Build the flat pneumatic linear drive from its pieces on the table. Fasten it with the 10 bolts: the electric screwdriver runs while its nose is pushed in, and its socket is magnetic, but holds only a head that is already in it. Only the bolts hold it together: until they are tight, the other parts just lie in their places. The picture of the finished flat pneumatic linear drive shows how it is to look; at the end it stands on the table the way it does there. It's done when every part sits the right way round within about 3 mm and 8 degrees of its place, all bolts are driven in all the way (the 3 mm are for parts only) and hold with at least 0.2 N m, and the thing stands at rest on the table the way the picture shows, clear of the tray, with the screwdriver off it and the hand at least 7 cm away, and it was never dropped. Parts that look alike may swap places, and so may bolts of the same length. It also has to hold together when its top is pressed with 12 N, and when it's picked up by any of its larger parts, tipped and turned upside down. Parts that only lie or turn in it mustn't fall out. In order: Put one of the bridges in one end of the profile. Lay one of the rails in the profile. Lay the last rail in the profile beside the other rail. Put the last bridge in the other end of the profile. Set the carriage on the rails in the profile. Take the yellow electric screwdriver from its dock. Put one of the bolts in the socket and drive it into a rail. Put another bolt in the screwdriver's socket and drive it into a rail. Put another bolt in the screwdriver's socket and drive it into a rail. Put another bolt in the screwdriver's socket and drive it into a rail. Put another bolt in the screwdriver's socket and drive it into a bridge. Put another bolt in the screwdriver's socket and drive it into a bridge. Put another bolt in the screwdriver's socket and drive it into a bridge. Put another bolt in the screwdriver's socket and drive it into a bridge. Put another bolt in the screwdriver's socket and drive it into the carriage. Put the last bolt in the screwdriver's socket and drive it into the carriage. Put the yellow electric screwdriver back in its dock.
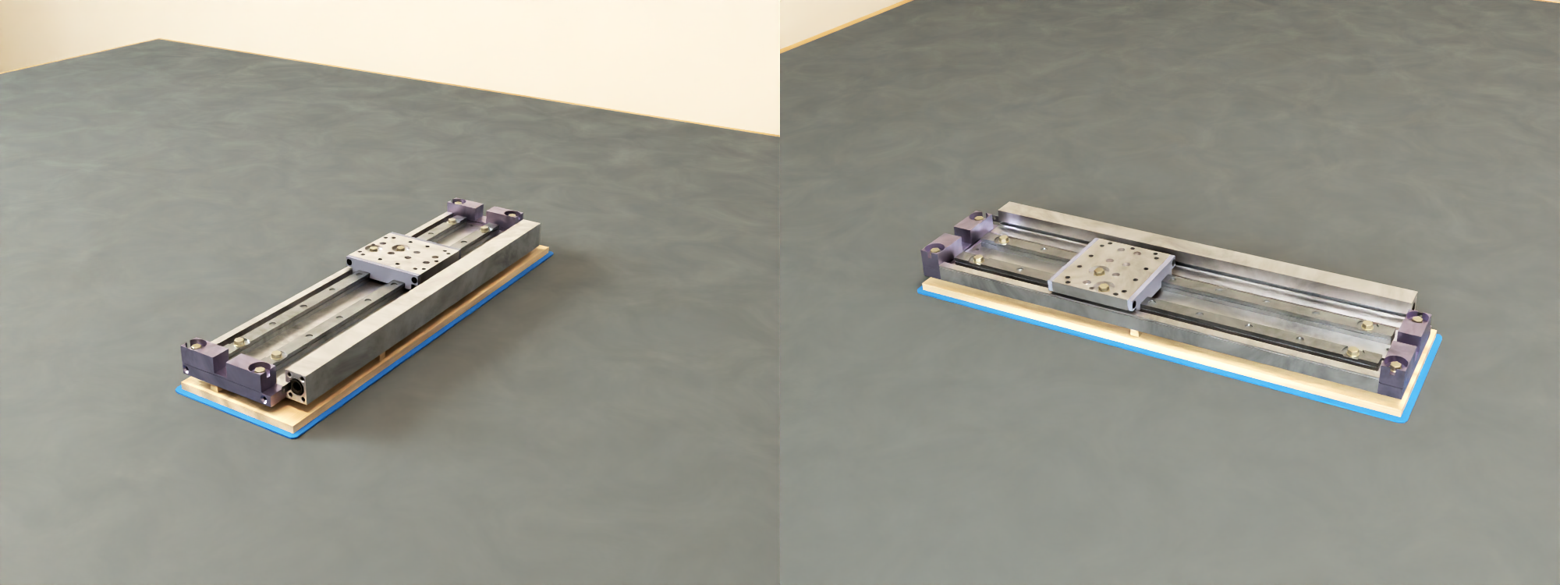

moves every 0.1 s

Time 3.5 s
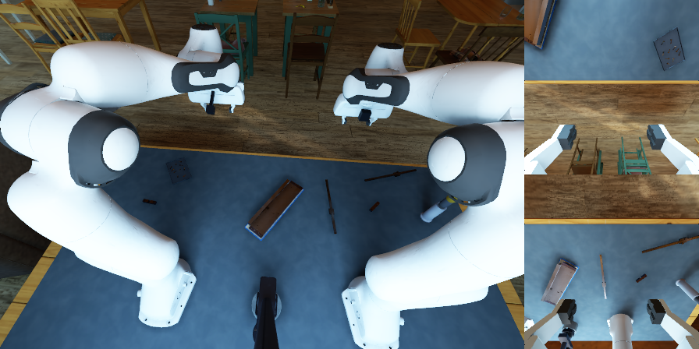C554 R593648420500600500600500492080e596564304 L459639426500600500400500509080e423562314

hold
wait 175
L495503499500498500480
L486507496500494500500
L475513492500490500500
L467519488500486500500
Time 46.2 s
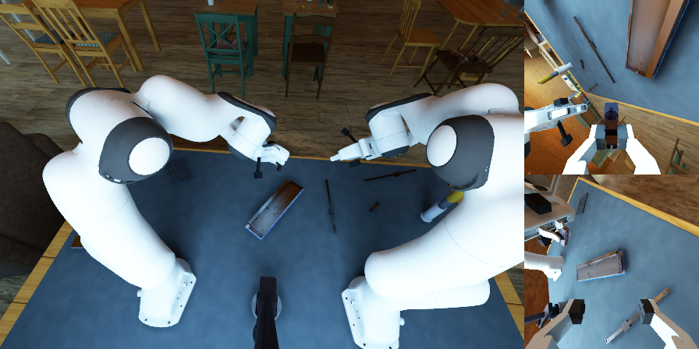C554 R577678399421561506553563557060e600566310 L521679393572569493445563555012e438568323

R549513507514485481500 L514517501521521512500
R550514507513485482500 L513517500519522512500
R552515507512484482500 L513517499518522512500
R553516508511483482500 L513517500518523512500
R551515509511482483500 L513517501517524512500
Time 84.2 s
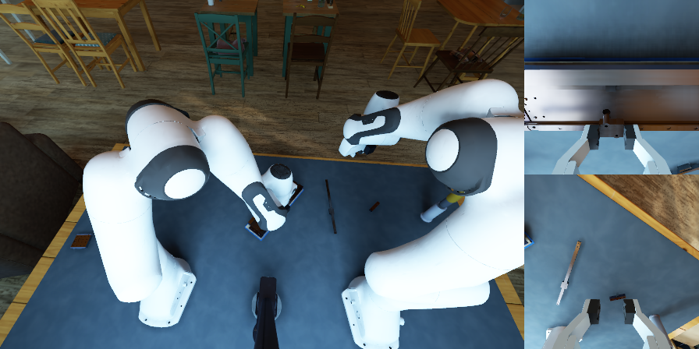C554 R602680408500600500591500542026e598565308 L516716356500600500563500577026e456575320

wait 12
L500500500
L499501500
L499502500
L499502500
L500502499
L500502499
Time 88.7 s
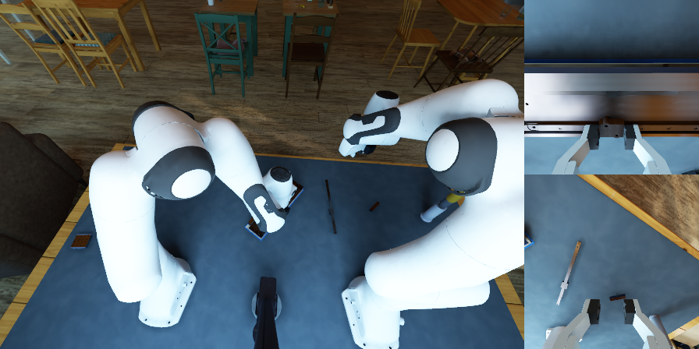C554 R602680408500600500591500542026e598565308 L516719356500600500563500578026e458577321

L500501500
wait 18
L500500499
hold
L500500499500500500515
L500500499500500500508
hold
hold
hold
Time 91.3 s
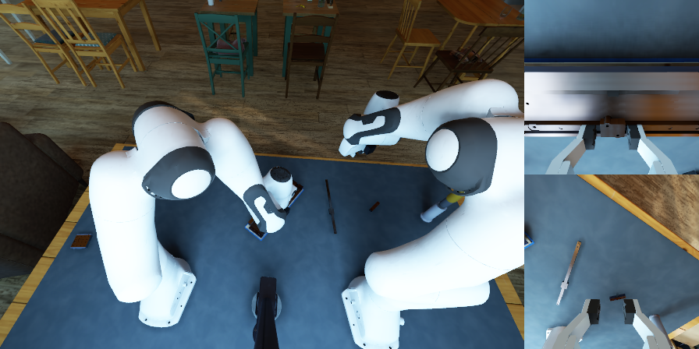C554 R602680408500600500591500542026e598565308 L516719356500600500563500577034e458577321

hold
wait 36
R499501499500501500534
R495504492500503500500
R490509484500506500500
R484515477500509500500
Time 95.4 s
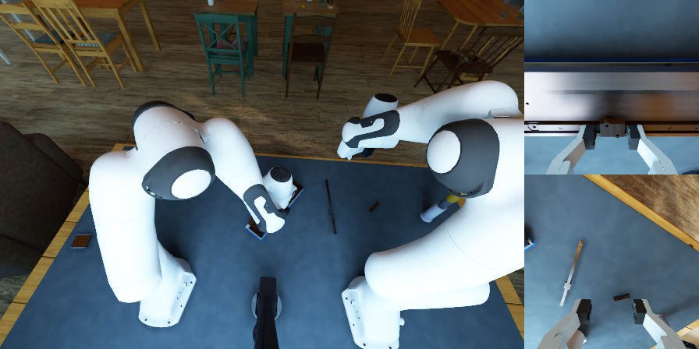C554 R600681406500600500592500539045e597565307 L516719356500600500563500578034e458577321

R480520471500511500500
R477521466500513500500
R476520464500513500500
R475521464500513500500
R475521464500513500500
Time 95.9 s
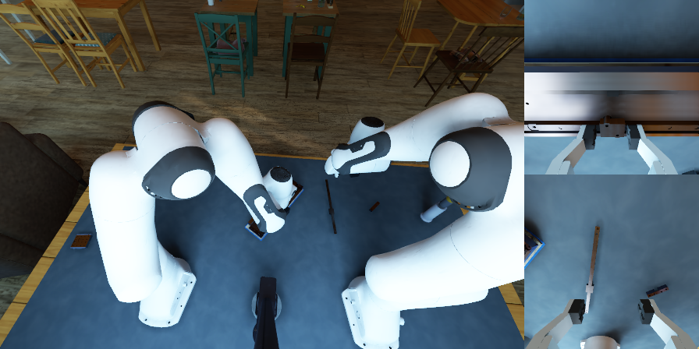C554 R589691389500600500598500518060e595563302 L516719356500600500563500578034e458577321

R477520465499512501500
R480517469500510501500
R485512477500507500500
R489507485500504500500
R495503493
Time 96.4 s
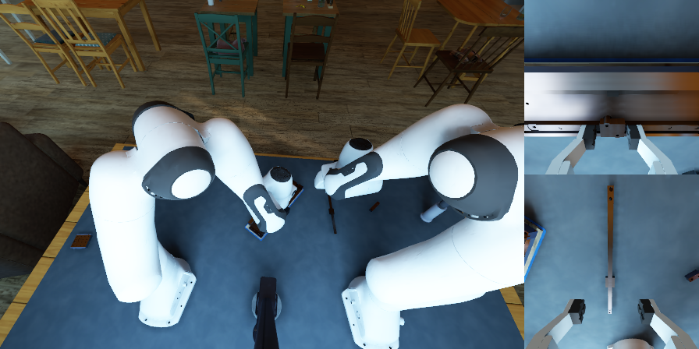C554 R578700373500600501600500498060e592563300 L516719356500600500563500578034e458577321

hold
R500500500499500500500
hold
hold
hold
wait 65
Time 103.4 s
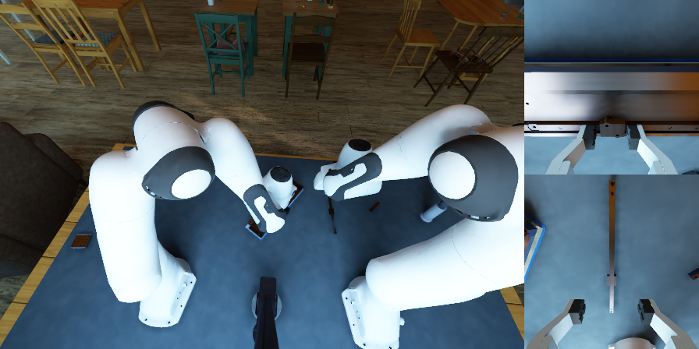C554 R578701372500600500600500497060e592563300 L516719356500600500563500578034e458577321

R500503501500500500464
R500511502
R500520503
R500527504499501500500
R500529504
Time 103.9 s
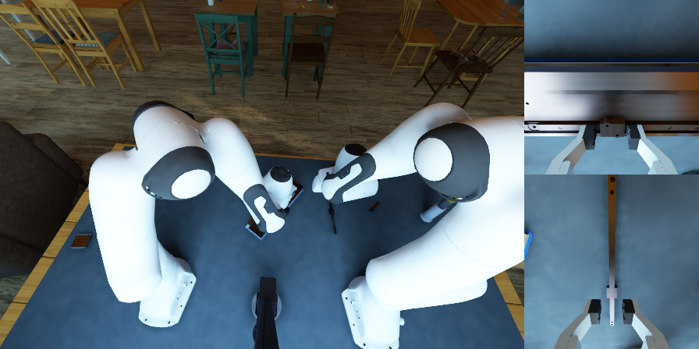C554 R578710374500600498600500497024e592566309 L516719356500600500563500578034e458577321

R500523502499500500500
R500515500
R500506500
hold
hold
R500500500
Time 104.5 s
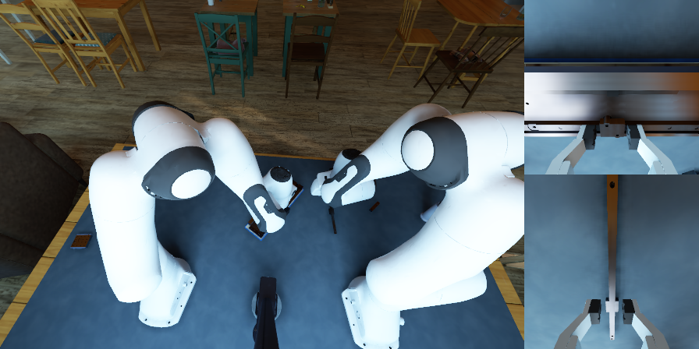C554 R578715374500600498600500497024e591570317 L516719356500600500563500578034e458577321

hold
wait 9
R500504500
R500512500
R500517500
R500514499
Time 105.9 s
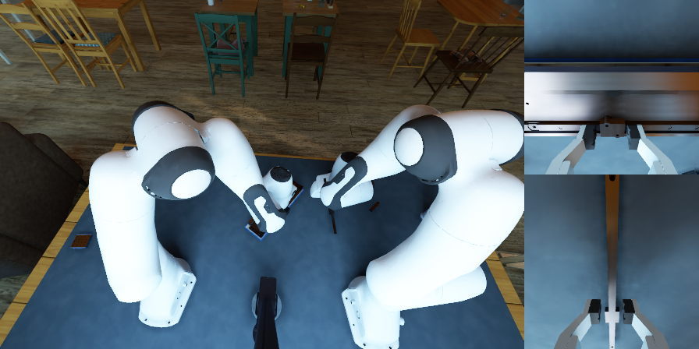C554 R578720374500600498600500497024e591572321 L516719356500600500563500578034e458577321

R500508500
R500506501
R500505500
R500503499
R500502499
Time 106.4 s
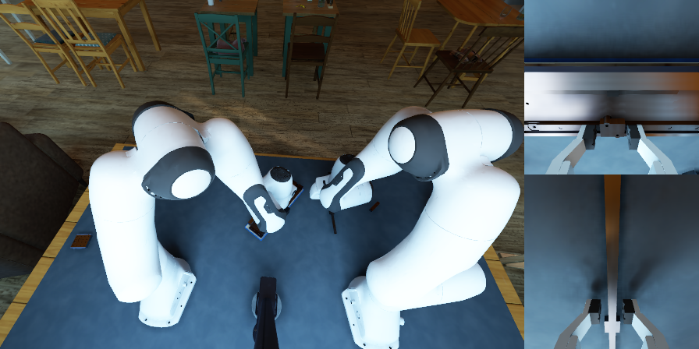C554 R578723374500600498600500497024e590574324 L516719356500600500563500578034e458577321

R500502500
R500502500
hold
hold
R499500500501500500476
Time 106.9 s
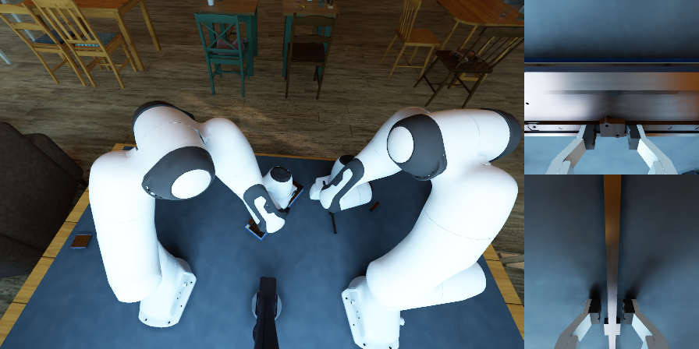C554 R578724374500600498600500497024e590575325 L516719356500600500563500578034e458577321

hold
R500500500
hold
hold
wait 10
R500493500 L500494501
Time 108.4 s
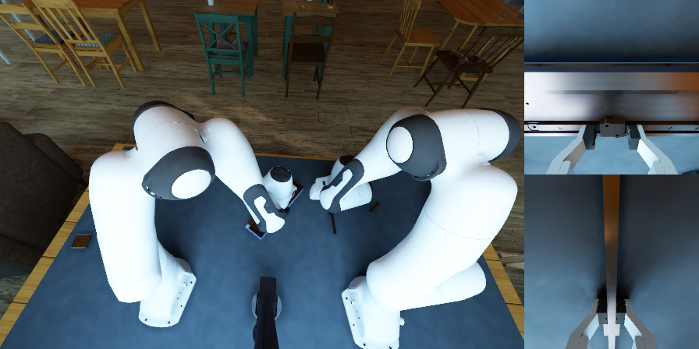C554 R578723374500600499600500497009e590575325 L516719356500600500563500578034e458577321

R501482500 L500485501
R499470502500500501500 L499475503500500499508
R494461502499499503500 L498470506499500497500
R490461504500498507500 L497471508499500494500
R488469507501496513500 L496476509498499489500
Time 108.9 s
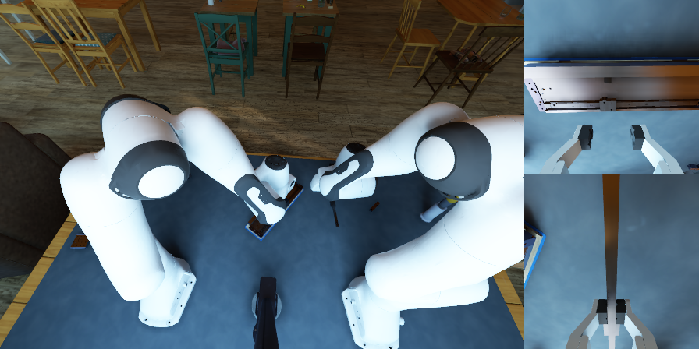C554 R575707375493600500600507499009e593566310 L515705358507600499563496578042e449570317

R488477507501495517500 L495480509498499486500
R486479508502495519500 L495482510498499485500
R484478509503495519500 L495483510498499484500
R483479509503495518500 L494484512498499483500
R483478509503495518500 L494484512498499483500
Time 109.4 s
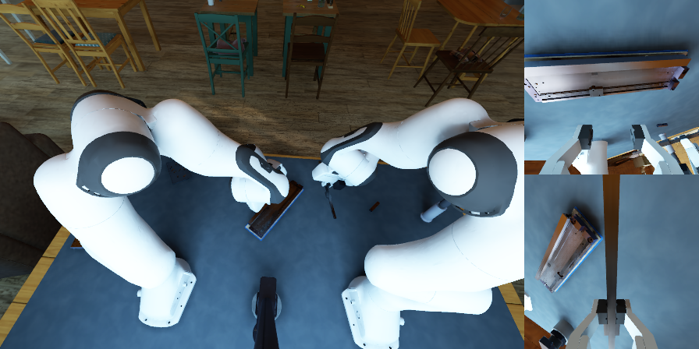C554 R567695379459591502591540511009e593563302 L512696364537593497558480579042e439566316

R482477510504495520500 L493483514497499482500
R480474512505495522500 L492481515497499480500
R479472513506495524500 L491479517496499478500
R477469514508495527500 L491475519496499474500
R475467516509494530500 L489473521496499472500
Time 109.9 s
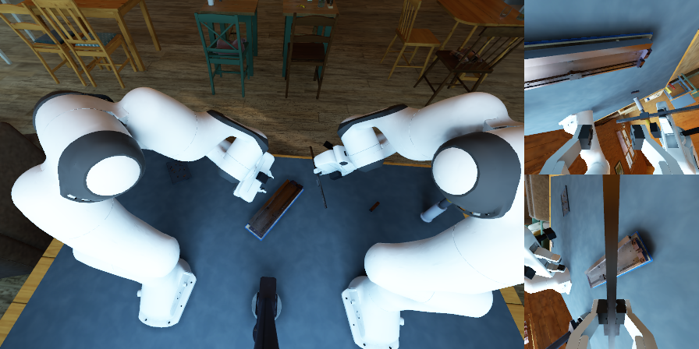C554 R555681386424564506563573526009e594563300 L507684373571570495544461581042e432563312

R475464516510495531500 L488471522495499471500
R476462516510496531500 L487471522495500470500
R476462515511497531500 L487471522495500470500
R476465514511498529500 L489472520495500471500
R474471513510499526500 L494474518495500472500
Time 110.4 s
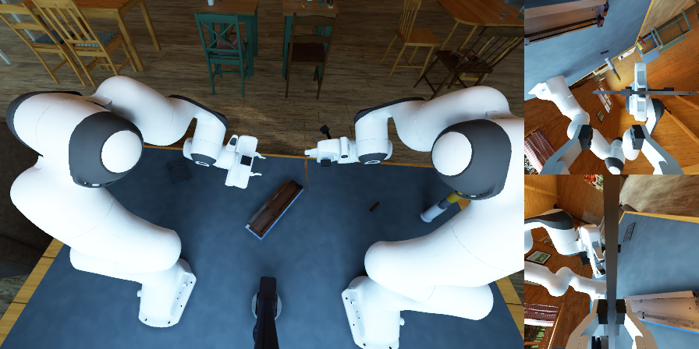C554 R542663393402519508521587544009e599565308 L502671383595529493522450584042e425563316

R470479511507499521500 L501477515496501475500
R466488507 L509482511497501481500
R465495503500500504500 L517488507498501487500
R471499501 L525494502
R481501500 L528497499499500498500
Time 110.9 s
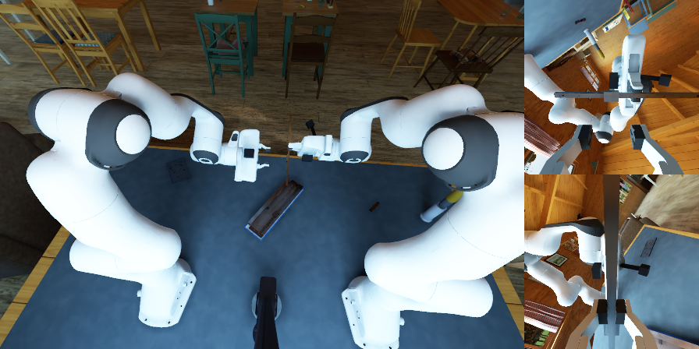C554 R525656397400499508503586550009e598568314 L510662388600500491508449586042e424567327

L524498497
R498501499 L515500498
hold
hold
hold
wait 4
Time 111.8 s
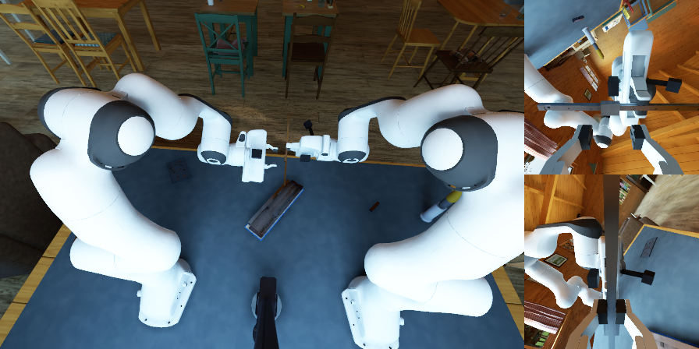C554 R524656397400499508504587550009e598568315 L515662387600500492507449586042e426568328

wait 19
L503500500
L509500499500499500500
L514501498
L514501498
L512500499
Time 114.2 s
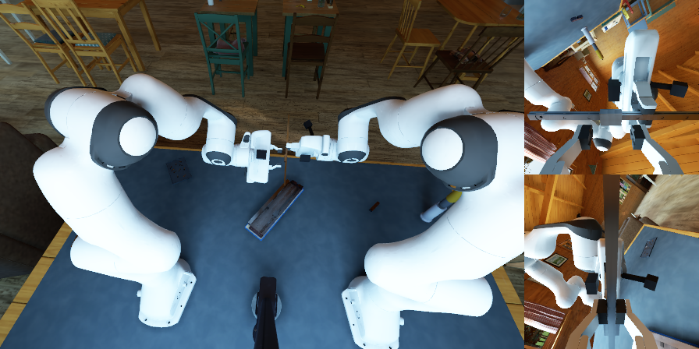C554 R524656397400499508504587550009e598568315 L520662387600500492507449586042e427568329

L509500499
L506501499
hold
L502500500
L501500500
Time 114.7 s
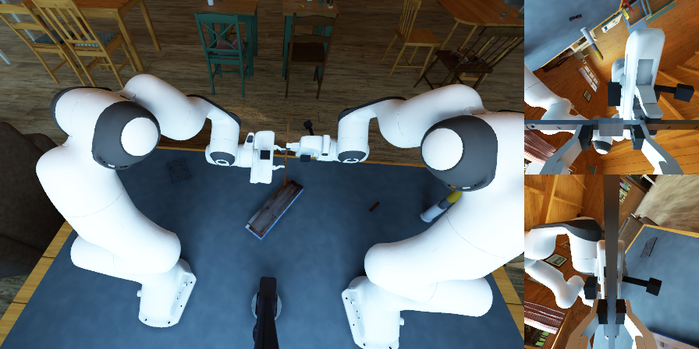C554 R524656397400499508504587550009e598568315 L523662387600500492506449586042e428569329

L500500500500500501460
L500500500500500501460
L500500500500500500461
L500500500
hold
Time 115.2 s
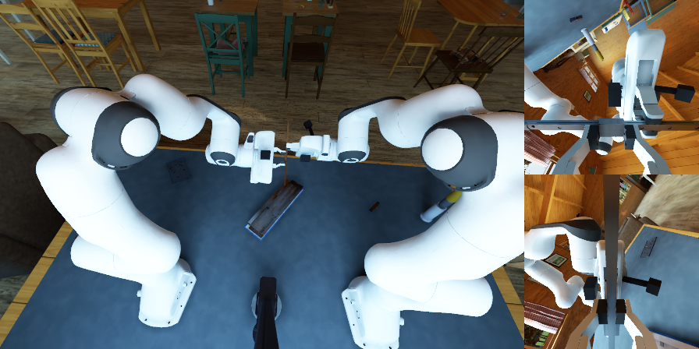C554 R524656397400500508504587550009e598568315 L523662387600501492507450586026e428569329

hold
hold
hold
hold
hold
hold
hold
hold
hold
R500500500500500500516
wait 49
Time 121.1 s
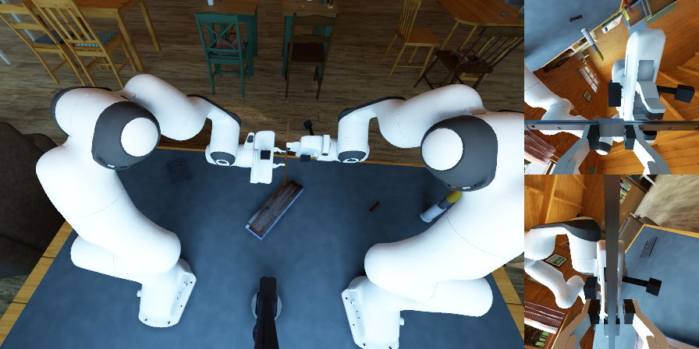C554 R524656397400500508504587550025e598568315 L523662387600501493507450586026e428569329

R506500499 L494500500
R516500499 L485501502
R529500498 L476503501
R538502496500500500535 L471507498
R543506494496500496500 L474511495501500506500
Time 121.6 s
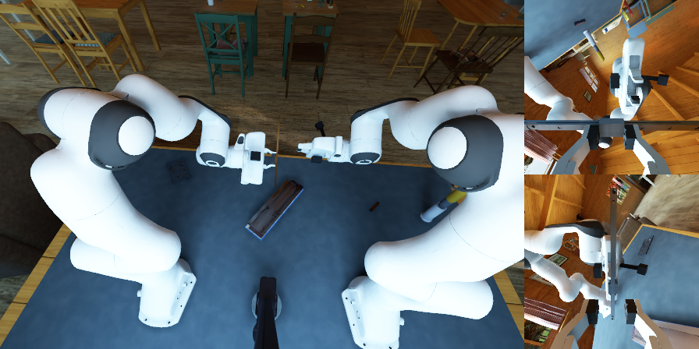C554 R535657396400500509504587550029e600567313 L514664387600501493506449586026e426568328

R543511494489500490500 L483517492502501517500
R544514494484501484500 L492521489503501526500
R546519494480503480500 L498525485504500529500
R547522493479505478500 L502528481505500530500
R546524492479506478500 L503530480504501531500
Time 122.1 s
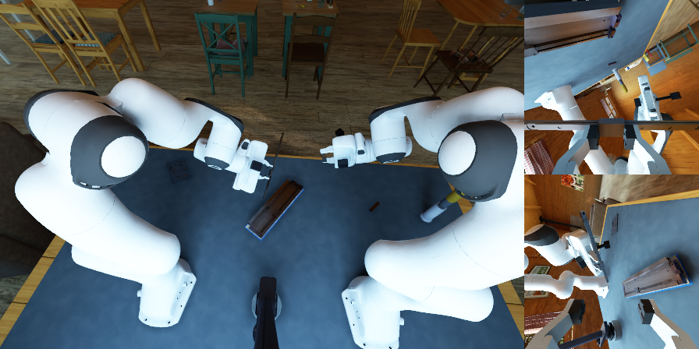C554 R561667392407535509536592518060e600564304 L509678379588547493531454583026e429564317

R546523492480507478500 L502529481504501532500
R546523493481509477500 L503529483505501531500
R544523491482511477500 L503528484505501530500
R540523489483512478500 L502528483504501529500
R535520489486511480500 L501525484505501526500
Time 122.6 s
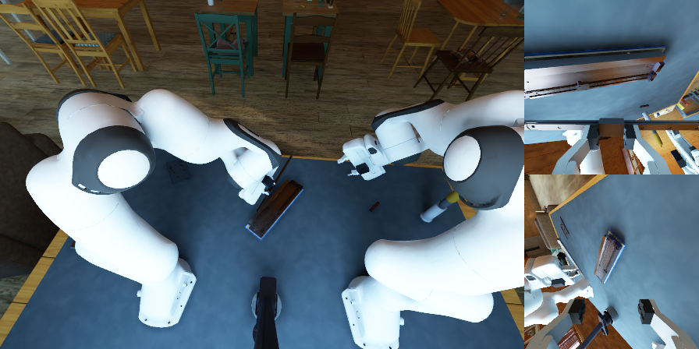C554 R584679387429570507568570479060e600562299 L510693369550586494554475580026e435565316

R530518489488511482500 L502521486505502523500e518505501
R528517490490511483500 L502519488504502520500
R527517489491511484500 L502518488503501520500e520505495
R527519487491511483500 L502520488503501520500
R529519484492512482500 L502520488504502521500
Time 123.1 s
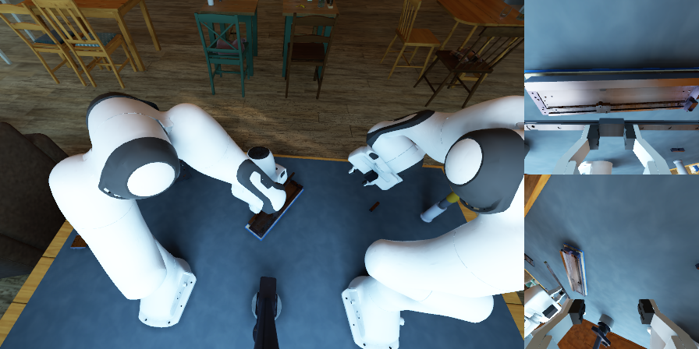C554 R600688381455589504578541453060e599562297 L510704363512599497562494578026e445568316

R533521481492515481500 L500523490503501516500e524510498
R539523478492518478500 L500524492502501509500
R539523477493518477500 L500522495
R536520478495517479500 L502517498
R528516483497513483500 L502509500
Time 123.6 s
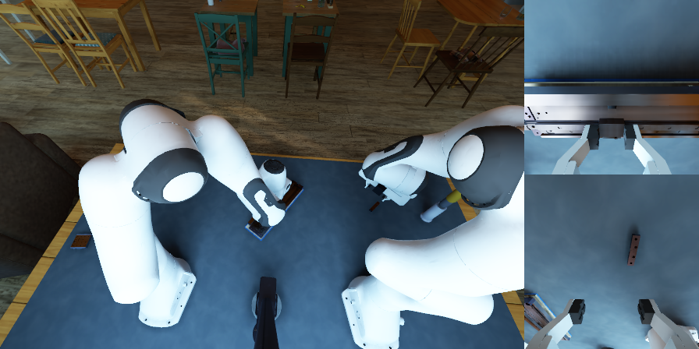C554 R619699370491600500568506427060e601562297 L510715360500600499563501577026e456574318

R520511488499509488500
R511505494500505493500
R505502497
L500500500
hold
hold
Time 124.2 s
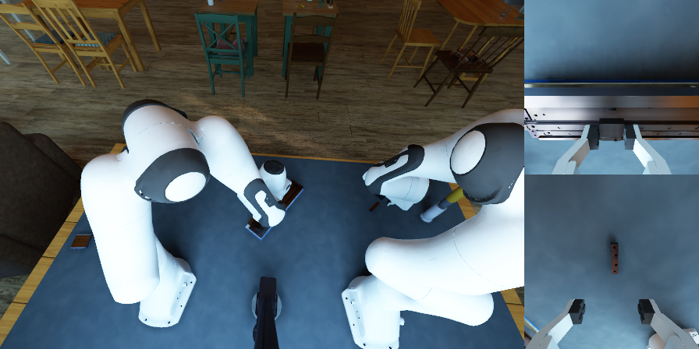C554 R623701367500600500563500423060e603562298 L510716360500600499563500577026e456574318

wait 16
L500500500
L500502500
L500503500
L500504500
L500504501
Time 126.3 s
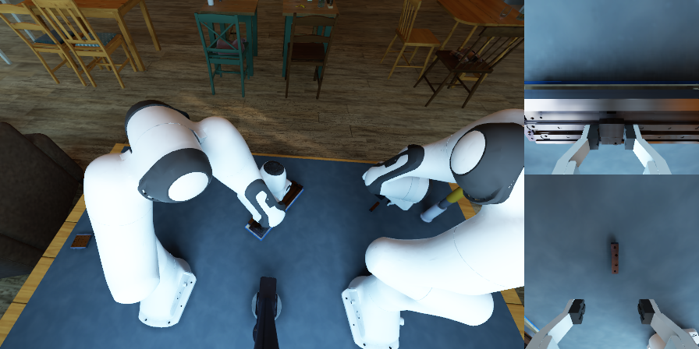C554 R623701367500600500563500423060e603562298 L510717360500600499563501577026e457575319

hold
L500501500
L500501500
L499502500500500501500
L500502500
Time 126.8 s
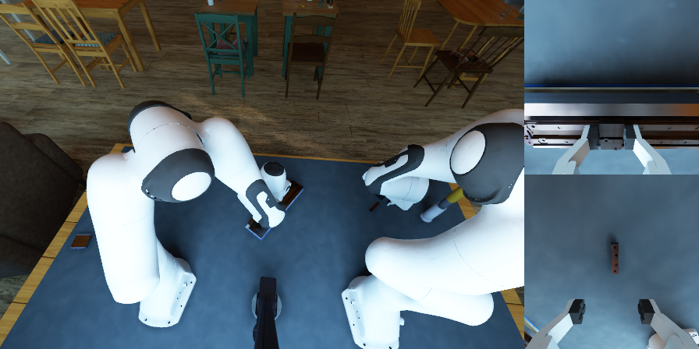C554 R623701367500600500563500423060e603562298 L510718361499600499563501577026e458576320

hold
L500501500
L500501500
L500501500
L500501500500500500500
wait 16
L500500500
hold
L500500500500500500515
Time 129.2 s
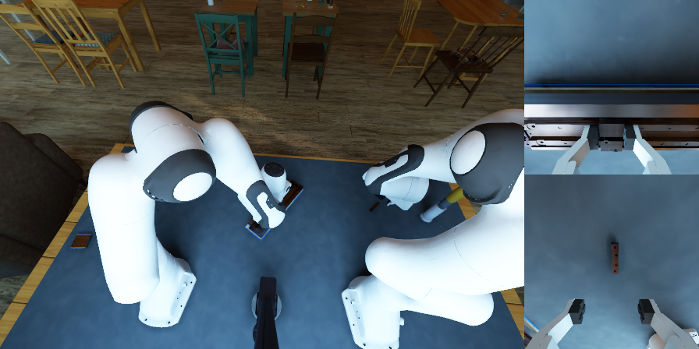C554 R623701367500600500563500423060e603562298 L510719360499600499563501577026e459576320

L500500500500500500509
hold
hold
hold
hold
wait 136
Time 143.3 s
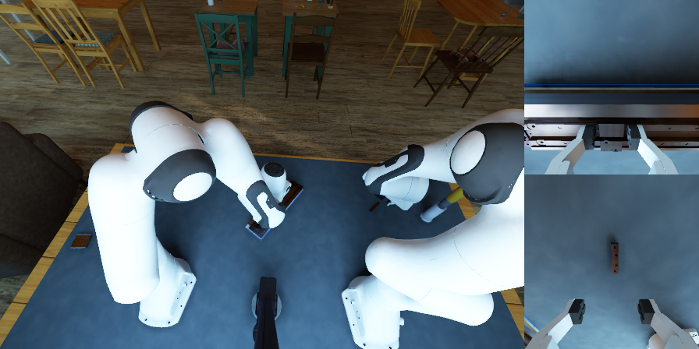C554 R623701367500600500563500423060e603562298 L510719360499600499563501577035e459576320

R501501500500502500516
R501503500500508500500
R502505500500516500500
R502507501500523500500
R502509501500527500500
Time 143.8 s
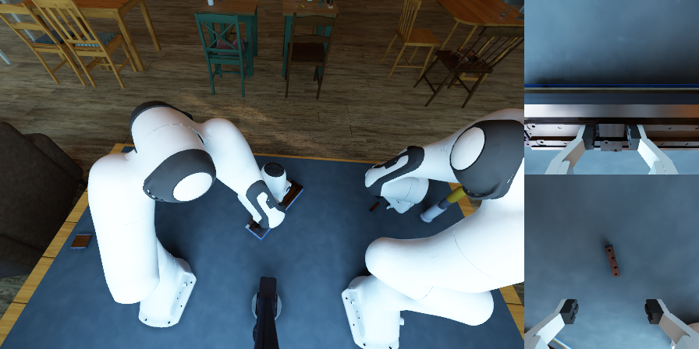C554 R624704367500600500540500408076e604563300 L510719360499600499563501577035e459576320

R502510500500529500500
R502510500500529500500
R502510501500529500500
R502510501500529500500
R502510501500529500500
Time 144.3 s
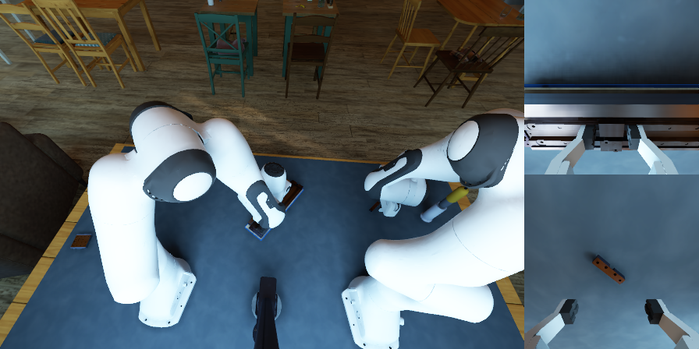C554 R625709368500600499485499401076e607565306 L510719360499600499563501577035e459576320

R502510501501529500500
R502510501501529500500
R502510501500529500500
R502510501500527500500
R503509500500524500500
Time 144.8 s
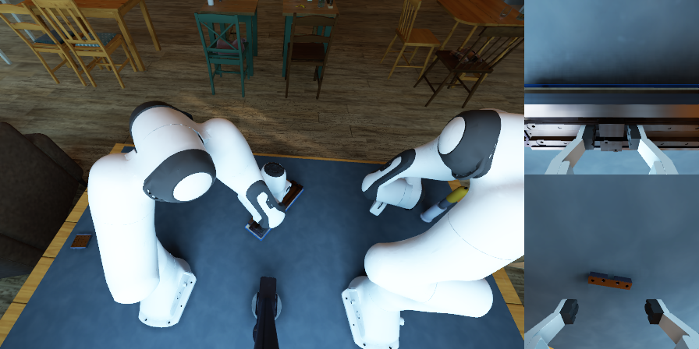C554 R626715368500600500436500423076e608568313 L510719360499600499563501577035e459576320

R503506500500519500500e493504510
R501504500500513500500
R500502500500506499500
hold
hold
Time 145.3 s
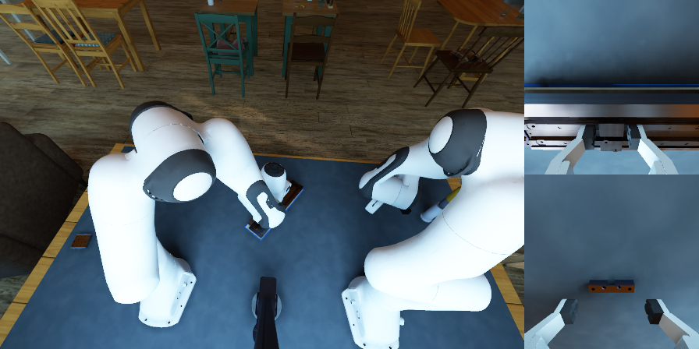C554 R627716368501600500424500435076e606570316 L510719360499600499563501577035e459576320

L500500500
hold
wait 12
R500504500500500501500
R500512500502500502500e505508512
R501516500503500502500
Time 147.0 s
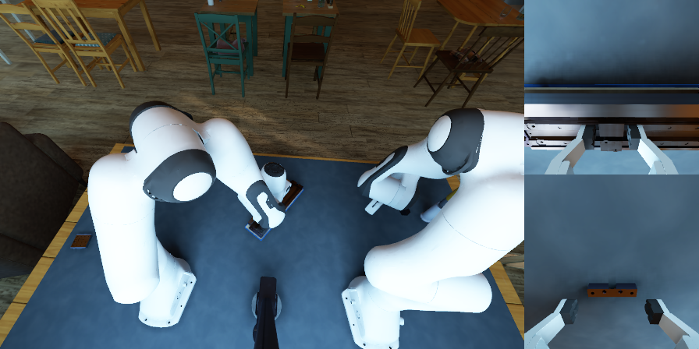C554 R627718368499600501424500435076e607571318 L510719360499600499563501577035e459576320

R500514500
R500509500501500501500e504506509
R499506500
R500504500
R500503500
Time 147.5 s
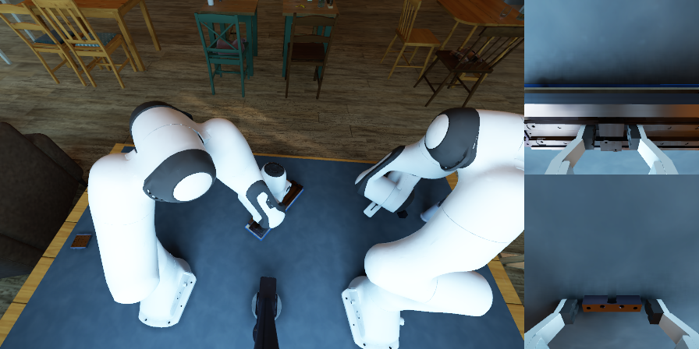C554 R627723368498600503424500435076e610574323 L510719360499600499563501577035e459576320

R500502500e496502504
R499502500
R499501500
hold
R500500500500499500460
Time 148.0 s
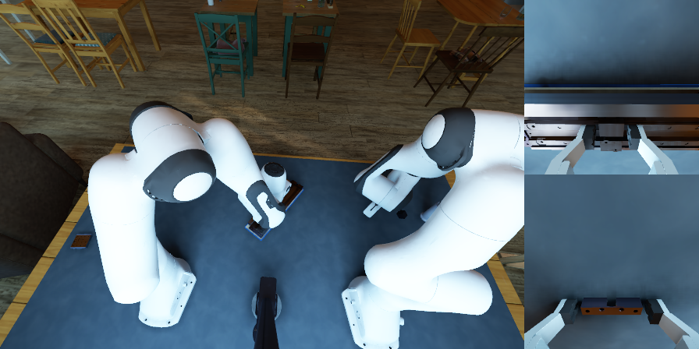C554 R627724368498600503424500435076e609575324 L510719360499600499563501577035e459576320

R500500500500499500460
R500500500500500500460
hold
R500500500500500500460
R500500500500500500490
R500500500500500500490
R500500500500500500490
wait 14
R500496500 L500497500
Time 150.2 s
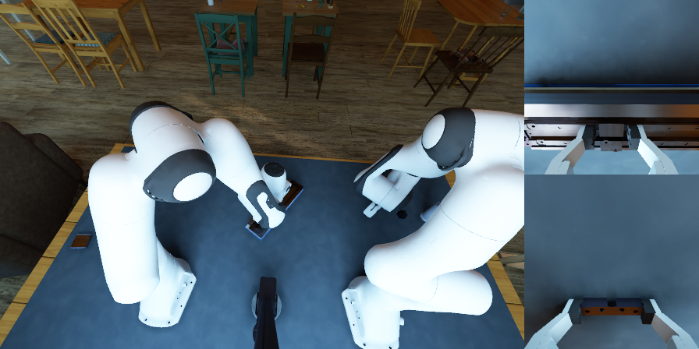C554 R627724368498600503425500434061e609575324 L510719360499600499563501577035e459576320

R499486500 L500489500
R497475501 L501481501500500500494
R493466504500498501500 L500475503500500499500
R487463508500494504500 L498473505499498497500
R478465512502486511500 L498473508498494492500
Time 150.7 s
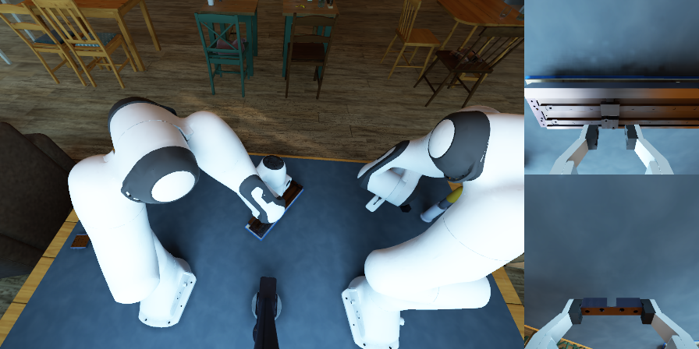C554 R624710370495600504427499431061e603567311 L510709362502600499562499578029e451571316

R470470515504479518500 L498474509497490487500
R465474520507476520500 L496475512496487482500
R462477521509476520500 L495476514495486480500
R461477520510477520500 L494479515494485480500
R461476518511478520500 L495480514492485480500
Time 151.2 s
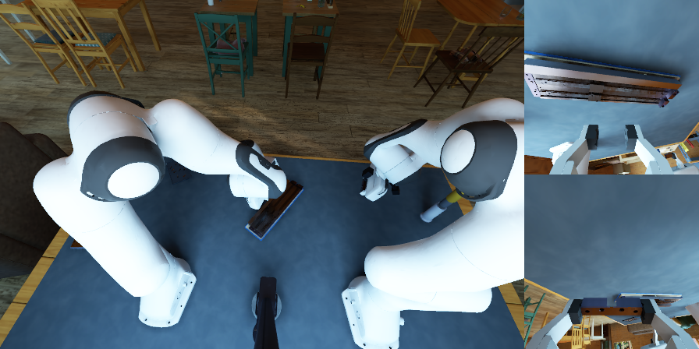C554 R605697379460592506465491407061e601563302 L508696368534594496541489591029e440565313

R461475516513479520500 L496480515491486480500
R461475515515480520500 L497478516490487480500
R460475514517481521500 L496477517489488480500
R458476512518482521500 L496477518488488479500
R456477510520483520500 L496478518487489479500
